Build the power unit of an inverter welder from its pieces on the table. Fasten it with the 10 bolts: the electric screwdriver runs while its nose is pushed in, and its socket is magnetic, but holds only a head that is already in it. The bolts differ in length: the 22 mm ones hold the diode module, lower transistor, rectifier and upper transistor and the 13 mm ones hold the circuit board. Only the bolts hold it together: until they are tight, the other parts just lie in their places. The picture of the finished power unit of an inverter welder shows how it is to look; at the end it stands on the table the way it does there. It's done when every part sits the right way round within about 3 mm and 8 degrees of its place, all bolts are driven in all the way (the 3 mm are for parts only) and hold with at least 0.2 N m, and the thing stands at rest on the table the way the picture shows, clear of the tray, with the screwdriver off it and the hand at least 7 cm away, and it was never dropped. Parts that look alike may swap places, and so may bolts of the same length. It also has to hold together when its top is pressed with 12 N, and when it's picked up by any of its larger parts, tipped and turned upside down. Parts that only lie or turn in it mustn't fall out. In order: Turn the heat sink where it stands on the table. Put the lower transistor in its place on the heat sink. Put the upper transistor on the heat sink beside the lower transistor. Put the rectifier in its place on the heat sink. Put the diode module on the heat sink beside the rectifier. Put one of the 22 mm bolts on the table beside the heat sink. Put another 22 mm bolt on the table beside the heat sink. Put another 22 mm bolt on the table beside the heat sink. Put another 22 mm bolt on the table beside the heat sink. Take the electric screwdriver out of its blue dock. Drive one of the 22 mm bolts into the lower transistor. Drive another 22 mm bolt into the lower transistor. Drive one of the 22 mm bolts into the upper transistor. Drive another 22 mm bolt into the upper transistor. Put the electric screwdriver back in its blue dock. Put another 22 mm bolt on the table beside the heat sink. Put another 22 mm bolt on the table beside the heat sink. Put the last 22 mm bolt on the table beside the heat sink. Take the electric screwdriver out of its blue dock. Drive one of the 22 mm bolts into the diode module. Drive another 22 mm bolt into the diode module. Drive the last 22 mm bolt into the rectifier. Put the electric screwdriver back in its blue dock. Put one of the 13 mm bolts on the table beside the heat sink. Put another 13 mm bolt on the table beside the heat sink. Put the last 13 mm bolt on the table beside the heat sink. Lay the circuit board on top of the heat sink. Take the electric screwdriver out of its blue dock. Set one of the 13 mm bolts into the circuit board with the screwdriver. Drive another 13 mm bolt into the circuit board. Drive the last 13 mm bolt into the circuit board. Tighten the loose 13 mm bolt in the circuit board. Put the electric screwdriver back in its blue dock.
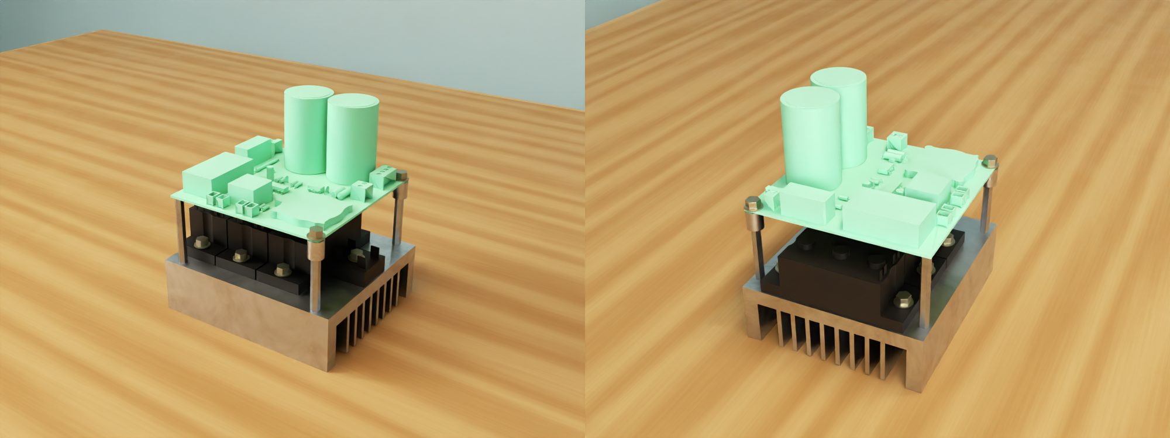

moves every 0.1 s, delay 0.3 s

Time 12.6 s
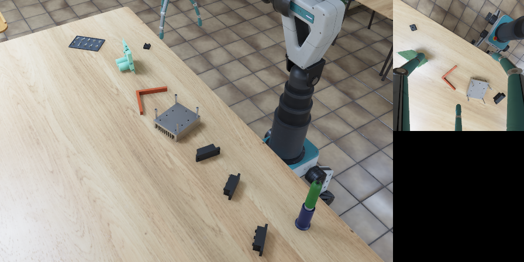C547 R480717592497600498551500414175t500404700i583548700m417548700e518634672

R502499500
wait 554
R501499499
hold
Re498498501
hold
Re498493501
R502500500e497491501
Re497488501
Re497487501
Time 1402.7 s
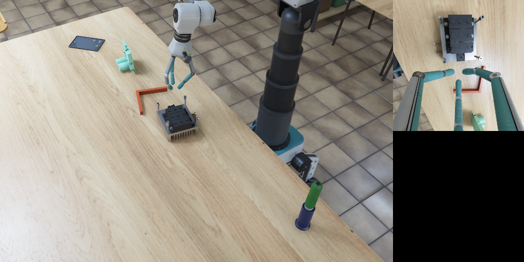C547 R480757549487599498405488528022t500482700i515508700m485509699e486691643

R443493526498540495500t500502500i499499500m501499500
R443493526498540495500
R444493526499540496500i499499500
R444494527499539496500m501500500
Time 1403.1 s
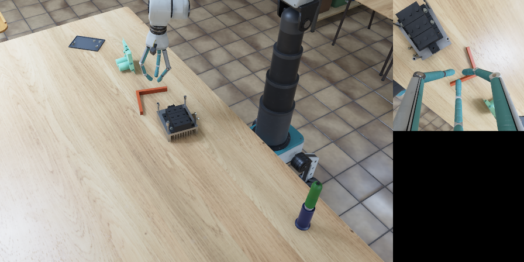C547 R461755558493600499426496567020t500483700i514508700m486508699e486689650

R445494526500539496500e494491497
R445494526500538496500
R448494525501537497500t500501500i499500500
R454493522501532497500
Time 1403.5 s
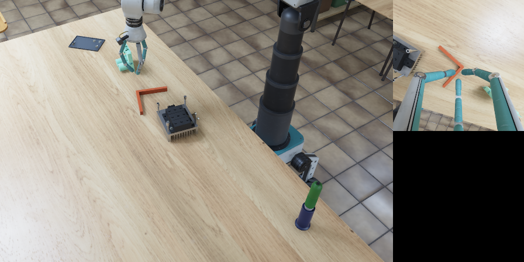C547 R442754567499600499464500593018t500485700i513507700m487508699e485687652

R464494518501527498500
R475495513501519499500
R485497508501512500500
R493498505
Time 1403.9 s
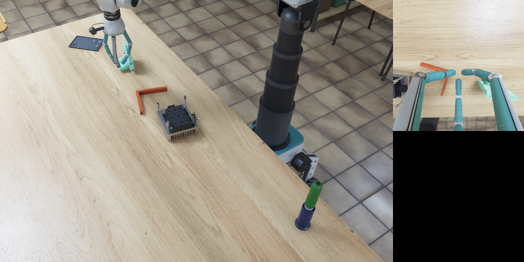C547 R424752576503600500504500600016t500486700i512507700m487508699e482684649

R497498502500503501500
hold
R501498500
R502498500500500500500
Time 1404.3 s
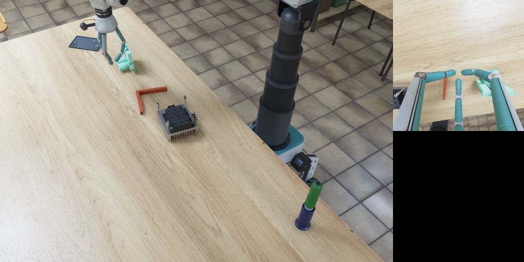C547 R418752579504600500518499598016t500486700i512507700m487508699e481682646

hold
B500498500
B500492500
B500484500
B500475500
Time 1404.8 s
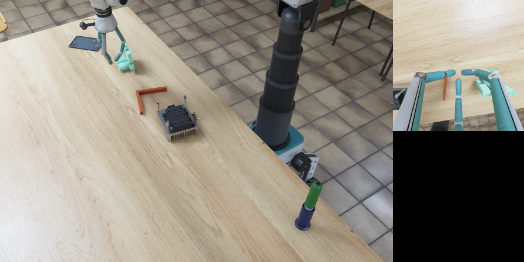C547 R418751579504600499519500598016t500486700i512507700m487508699e481682647

R498501505 B500465500
B500457500
B501451500
B501447500
